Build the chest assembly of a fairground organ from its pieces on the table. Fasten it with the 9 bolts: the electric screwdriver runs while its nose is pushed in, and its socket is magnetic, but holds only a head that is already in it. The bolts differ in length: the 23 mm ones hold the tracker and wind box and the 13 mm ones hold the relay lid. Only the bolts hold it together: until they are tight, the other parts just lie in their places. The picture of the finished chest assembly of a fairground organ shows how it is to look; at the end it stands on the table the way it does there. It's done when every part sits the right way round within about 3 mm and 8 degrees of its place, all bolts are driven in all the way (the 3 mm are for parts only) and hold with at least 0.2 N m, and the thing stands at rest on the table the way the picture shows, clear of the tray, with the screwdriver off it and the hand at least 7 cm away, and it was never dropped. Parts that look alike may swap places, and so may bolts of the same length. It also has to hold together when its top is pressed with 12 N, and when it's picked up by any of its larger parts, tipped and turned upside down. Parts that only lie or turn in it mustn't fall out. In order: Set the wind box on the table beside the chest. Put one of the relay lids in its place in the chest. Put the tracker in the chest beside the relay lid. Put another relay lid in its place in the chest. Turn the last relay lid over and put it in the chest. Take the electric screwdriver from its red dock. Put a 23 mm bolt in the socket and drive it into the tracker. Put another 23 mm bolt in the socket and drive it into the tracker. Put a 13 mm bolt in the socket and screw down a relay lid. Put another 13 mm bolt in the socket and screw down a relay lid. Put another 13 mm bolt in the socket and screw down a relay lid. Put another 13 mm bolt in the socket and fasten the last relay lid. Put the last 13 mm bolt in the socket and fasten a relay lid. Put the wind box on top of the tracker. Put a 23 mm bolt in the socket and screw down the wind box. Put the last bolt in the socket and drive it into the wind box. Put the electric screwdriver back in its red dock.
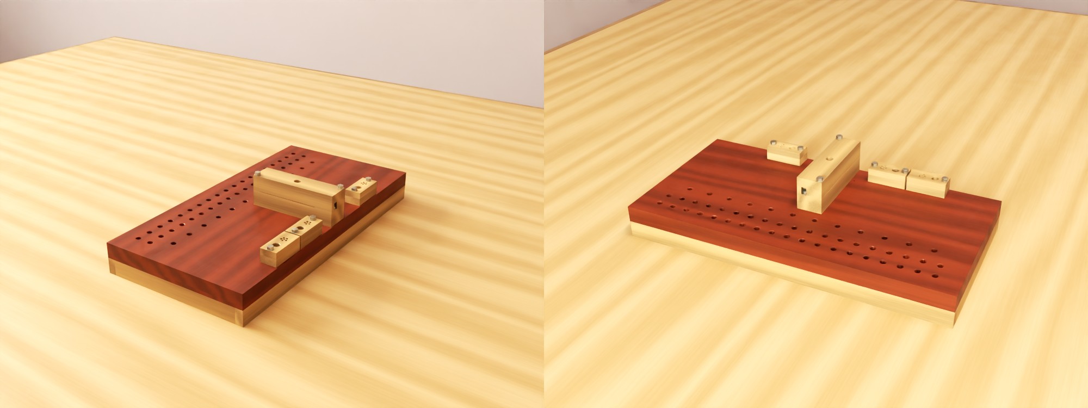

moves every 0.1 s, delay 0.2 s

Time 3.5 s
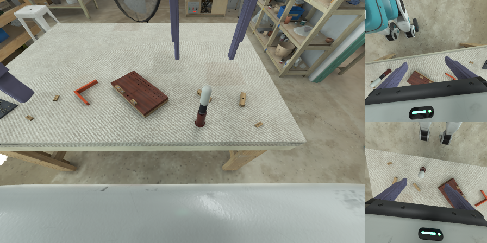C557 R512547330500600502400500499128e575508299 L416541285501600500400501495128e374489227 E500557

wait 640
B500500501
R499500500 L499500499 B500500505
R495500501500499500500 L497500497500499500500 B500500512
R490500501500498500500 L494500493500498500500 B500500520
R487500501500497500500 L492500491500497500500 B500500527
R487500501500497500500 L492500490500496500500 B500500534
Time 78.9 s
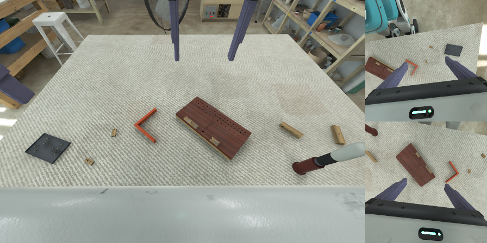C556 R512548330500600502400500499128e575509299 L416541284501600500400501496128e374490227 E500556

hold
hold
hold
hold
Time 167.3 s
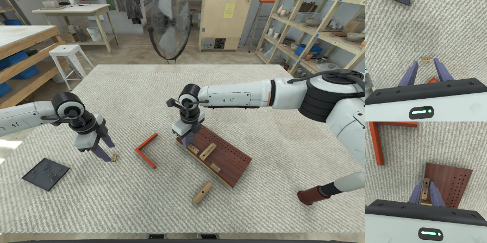C548 R504627329501600499569500572027e571538301 L419628317501600500483501598056e371543261 E500548

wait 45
L500501500500500500503
L500504500
L500507500500500500495
L501513500
L501517500500500500493
L500517499
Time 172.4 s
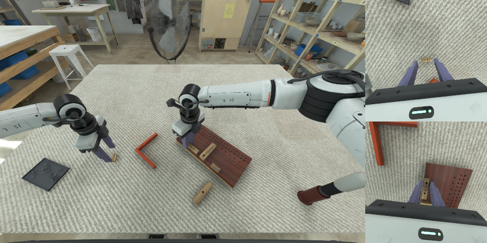C548 R504627329501600499569500572027e571538301 L419630317501600500483501598059e371544261 E500548

L499515499
L499510500
L500506500
hold
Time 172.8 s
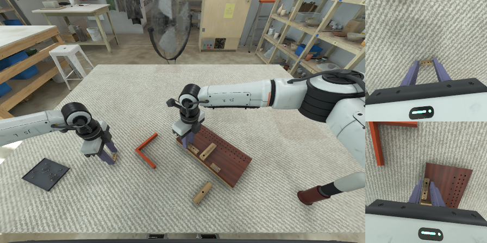C548 R504627329501600499569500572027e571538301 L419637317501600499483501598049e372546262 E500548

hold
L500500501500500500479
hold
hold
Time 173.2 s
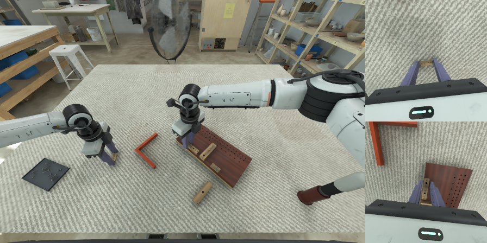C548 R504627329501600499569500572027e571538301 L419638317501600499483501598049e372547262 E500548

hold
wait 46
L500499500
R500497500 L501496499
R500493500 L501492499
